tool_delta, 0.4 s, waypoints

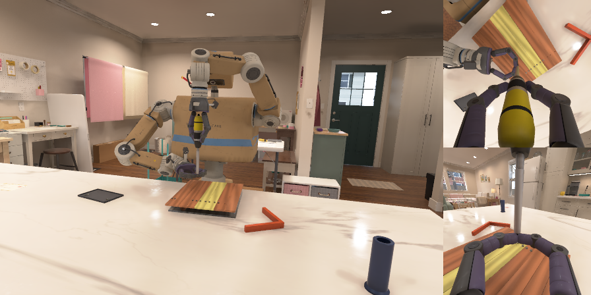R -79 264 966, 51 2 -86, -86 1 -51, 0, tips 0 -6 130, 0 6 130. L -81 122 971, 0 100 0, 69 0 -72, 25, tips 0 21 146, 0 -20 146. Base. Camera 378, 1 16 99, 100 -4 0

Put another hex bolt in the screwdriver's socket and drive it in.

R500500500501500500500t500501499i500495497 L500501500500500493485t500478491i500534483 B500500500
